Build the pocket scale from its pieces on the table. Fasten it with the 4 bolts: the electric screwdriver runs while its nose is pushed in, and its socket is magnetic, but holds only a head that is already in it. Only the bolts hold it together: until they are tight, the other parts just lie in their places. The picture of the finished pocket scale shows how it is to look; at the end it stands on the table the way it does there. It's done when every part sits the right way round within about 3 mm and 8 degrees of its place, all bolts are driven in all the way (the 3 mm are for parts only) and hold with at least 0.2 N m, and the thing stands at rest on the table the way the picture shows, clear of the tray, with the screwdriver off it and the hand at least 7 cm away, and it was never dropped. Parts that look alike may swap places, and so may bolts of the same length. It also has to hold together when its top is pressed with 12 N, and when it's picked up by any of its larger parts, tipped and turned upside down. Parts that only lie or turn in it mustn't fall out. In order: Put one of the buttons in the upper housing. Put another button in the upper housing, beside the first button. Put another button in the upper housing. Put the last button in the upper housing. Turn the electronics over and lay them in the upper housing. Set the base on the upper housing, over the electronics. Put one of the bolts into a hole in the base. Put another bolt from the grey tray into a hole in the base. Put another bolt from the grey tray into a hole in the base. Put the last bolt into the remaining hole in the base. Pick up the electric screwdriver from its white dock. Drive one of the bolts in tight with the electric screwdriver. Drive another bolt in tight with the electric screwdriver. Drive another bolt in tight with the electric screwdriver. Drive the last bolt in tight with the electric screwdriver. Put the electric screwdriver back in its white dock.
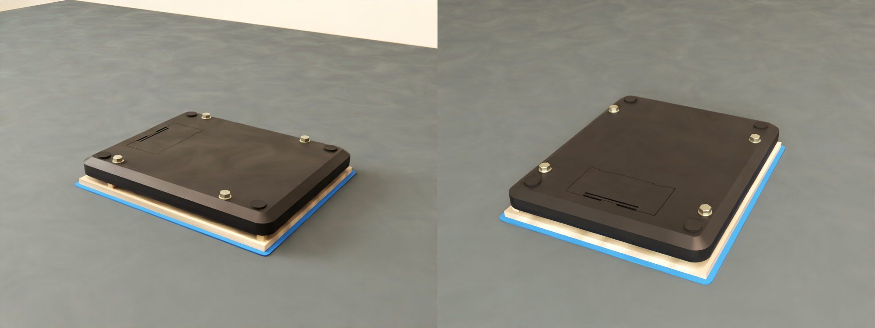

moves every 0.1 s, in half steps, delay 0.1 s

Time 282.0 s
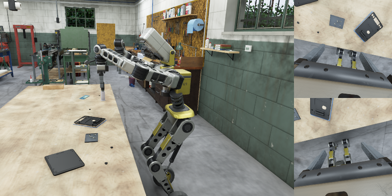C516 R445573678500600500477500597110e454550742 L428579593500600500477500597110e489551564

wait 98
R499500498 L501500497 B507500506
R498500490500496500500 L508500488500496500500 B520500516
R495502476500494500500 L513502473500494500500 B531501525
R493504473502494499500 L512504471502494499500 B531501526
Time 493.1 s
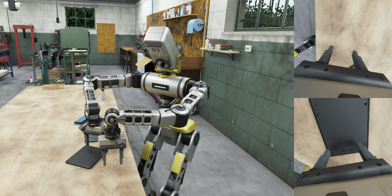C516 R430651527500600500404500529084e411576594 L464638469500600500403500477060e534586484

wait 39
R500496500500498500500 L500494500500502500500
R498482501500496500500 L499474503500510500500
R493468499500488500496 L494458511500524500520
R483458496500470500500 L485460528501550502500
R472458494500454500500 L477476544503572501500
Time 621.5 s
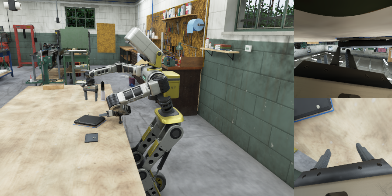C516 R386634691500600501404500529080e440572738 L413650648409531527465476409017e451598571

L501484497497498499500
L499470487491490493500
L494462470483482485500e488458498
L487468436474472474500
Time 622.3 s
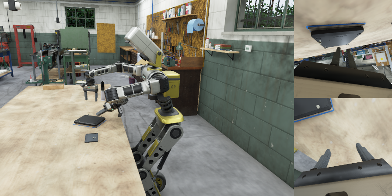C516 R386634691500600501404500529080e440571738 L411642628417556493481461410017e449586565

L505504379485460452500
L507506380493458451500
L513508384503458449500
L521510388513458447500
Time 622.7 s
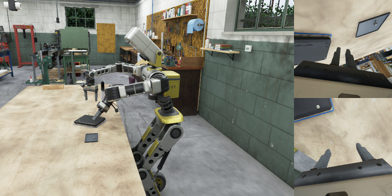C516 R386634691500600501404500529080e440571738 L411643603447578466493456411017e453582553

L525512392524458447500
L524518400538458450500
L520524412547458457500
L513534432547464468500
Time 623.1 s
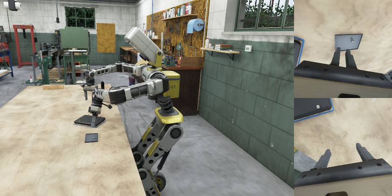C516 R386634691500600501404500529080e440571738 L415646580491595472507472404017e462582538

L505540455543472478500
L502542478528484489500
L500536494513492495500
L501520502
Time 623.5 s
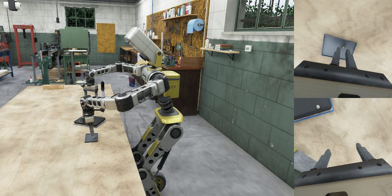C516 R386634691500600501404500529080e440571738 L417653569512599502525499403017e470587530

hold
L500500500
hold
hold
hold
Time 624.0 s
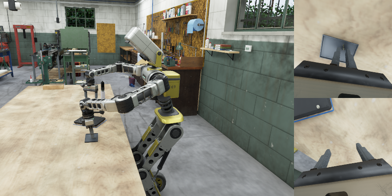C516 R386634691500600501404500529080e440571738 L417656569513599503526500403017e470589530

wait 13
L500506500
L501512497
L501514497
L499512498
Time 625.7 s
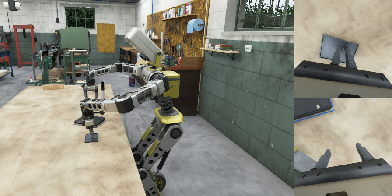C516 R386634691500600501404500529080e440571738 L417657569513599503526500403017e470589530

L497508499
hold
L500504500
L500504500502500499483
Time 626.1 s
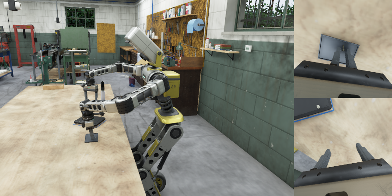C516 R386634691500600501404500529080e440571738 L417658569513599503526500403017e470590530

hold
hold
hold
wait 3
L500492500
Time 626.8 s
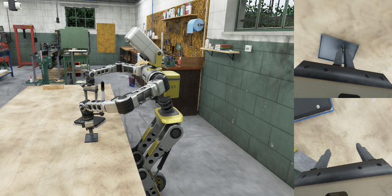C516 R386634691500600501404500529080e440571738 L417658569513599504526500403008e470590530

L500480500
L498478501
hold
L500498500
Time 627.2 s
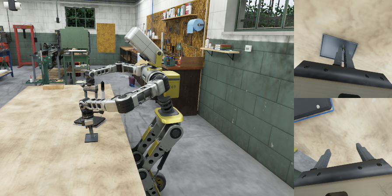C516 R386634691500600501404500529080e440571738 L417655569513599504526501403008e471589530

hold
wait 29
L500496500498502501500
L498478501493504503500
L495460504482508509500
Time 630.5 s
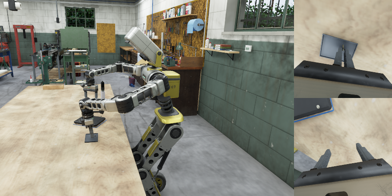C516 R386634691500600501404500529080e440571738 L417655569513599504525500403008e471588530

L487456521467516524500e480464510
L480462541454526541500
L471470562452532552500
L466476576460536560500
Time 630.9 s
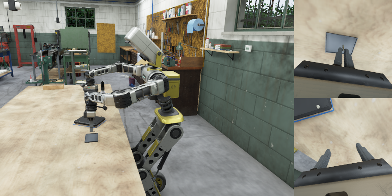C516 R386634691501600501404500529080e440572738 L414647573495598481516482403008e467582532

L467484587472538563500
L469488593482540566500
L474494599492540566500
L480496603501540565500
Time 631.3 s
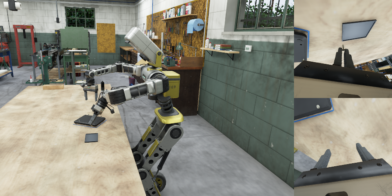C516 R386634691500600501404500529080e440572738 L408643591446578468503463407008e459582542

L488494602510538561500
L493496594514536555500
L495508567513528542500
L497520540510520529500
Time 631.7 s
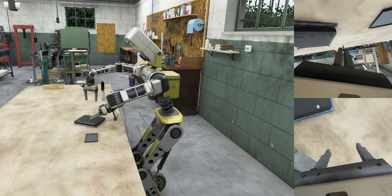C516 R386634691500600501404500529080e440572738 L405642612412546490493467406008e456590550

L499524520507512517500
L499522509504506509500
hold
L499504498
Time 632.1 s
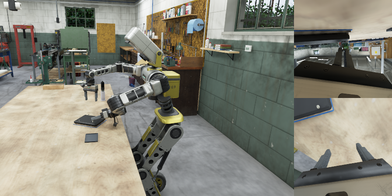C516 R386634691500600501404500529080e440572738 L405647618406533502488471405008e457596553

hold
hold
L500500500
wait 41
L500502500501500502500
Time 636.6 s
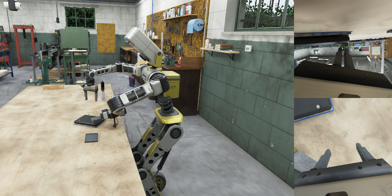C516 R386634691500600501404500529080e440572738 L404647618406533502488471405008e457596552

L500506500
L501508502501500502500
L501506502
L500508500
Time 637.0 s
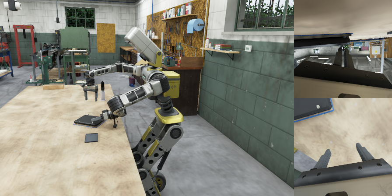C516 R386634691500600501404500529080e440572738 L404648618405532502488471405008e457597553

L500508500
hold
hold
hold
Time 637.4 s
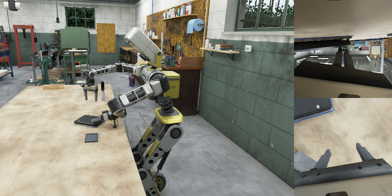C516 R386634691500600501404500529080e440572738 L404649618405531502488471405008e457598553

hold
hold
hold
hold
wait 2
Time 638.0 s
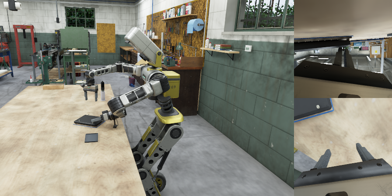C516 R386634691500600501404500529080e440572738 L404649618405531502488471405008e457598553

hold
hold
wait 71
L500502500
L500504500
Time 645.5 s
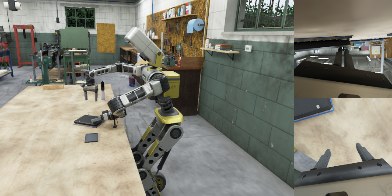C516 R386634691500600501404500529080e440572738 L404649618405531502488471405008e457598553

R500492500 L502504499500500500514
R497470499500502500500 L502502499500500500509
R497442499498504501500
R498416501500506500500
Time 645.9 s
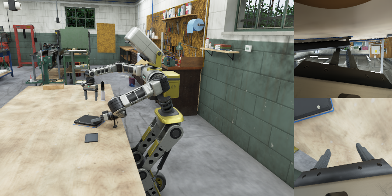C516 R386632691500600501404500529080e440571738 L405650618405531502488471405017e457598553

R500404506500508500500 L500498500
R502402516500512500500 L500492500
R504412535500522500475 L499482498502496499500
R506430562500534500500e525474524 L499464492509488496500
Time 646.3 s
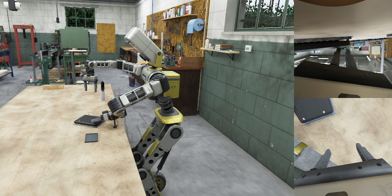C516 R386613692500600500406500535080e441565739 L405649618405532502488471405017e457598553

R507452586500544500500 L498454475518478491500
R507476597500550500500 L499456444530464488500
R506492599500552500500 L497470415537454485500e523492452
R509498600502550499500 L497486398541450485500
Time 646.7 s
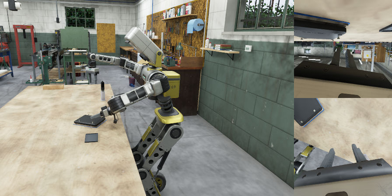C516 R387601709500600500421500562055e448562745 L404641612408537491503484401017e458596549

R510500604502550499500 L500494394542448487500
R508502605500550500500e536504529 L506498394543444489500
R508502605500552500500 L513498395545440493500
R508502605500552500500 L523498393543438495500
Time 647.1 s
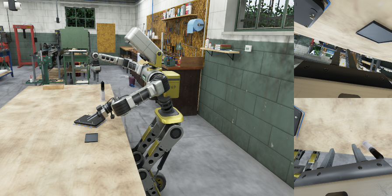C516 R389601731500600500450500586055e456564752 L405639590420552472540512409017e467595537

R509502607502550499500 L532500394546434496500
R509500607502550499500 L539498400547430498500
R509500607500552500500 L545498408546428501500
R507500607501552502500 L551498419545426503500
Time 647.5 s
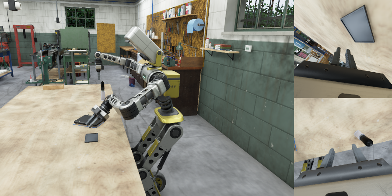C516 R391601753501600500486500599055e460565755 L411638568439567458577537447017e478596527

R505504602503548501500 L555498428545424503500
R504510585502544499500 L559498439543422504500e544494471
R502522558502536499500 L561498449541422505500
R499540529503520501500 L563496459542422507500
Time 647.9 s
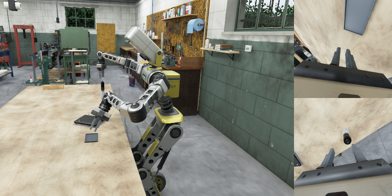C516 R393603775501600499522500598055e459565755 L423638552462581455588546509017e488596520

R499552507501508502500 L564496467540422507500
R499548498e511508506 L566496475538420504500
R500534496500500500500 L563494485538420504500e548486480
L562494494538420502500
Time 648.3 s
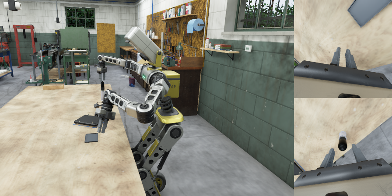C516 R393612778500600500531500595055e460567755 L437637544482592465563538568017e499595515

R500504500 L562492505538420502500
L560494514537420500500
L554494517534426499500
L543496515527440498500
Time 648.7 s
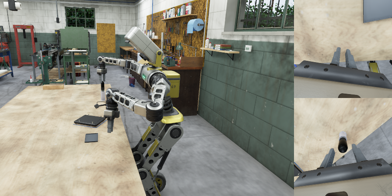C516 R393614778500600500531500595055e461567756 L450636545496599486511514598017e510591511

L529496512518460497500
L513498505510480498500
hold
hold
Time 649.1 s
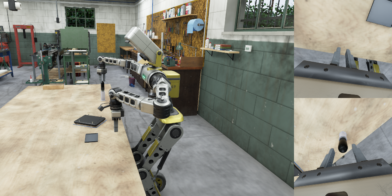C516 R393614778500600500531500595055e461567756 L456635547499600500480500598017e518586510

hold
hold
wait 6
R500508500
R502526499
